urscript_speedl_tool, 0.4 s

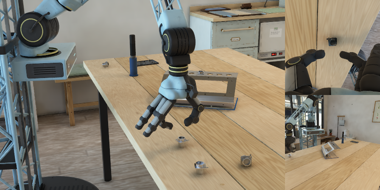R 100 515 1264, -1 100 1, -92 0 -38, 42, tips 0 -34 158, 30 123 158, 0 31 160, -30 125 157. Camera 579, -1 31 95, 100 3 0

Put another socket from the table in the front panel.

speedl(in_tool([0.015, 0.000, 0.012, -0.01, 0.00, -0.94]), a=5)
rq_move(184)
set_thumb([0.000, 0.000, 0.000])
set_index([0.000, 0.000, 0.000])
set_middle([0.000, 0.000, 0.000])
set_ring([0.000, 0.000, 0.000])
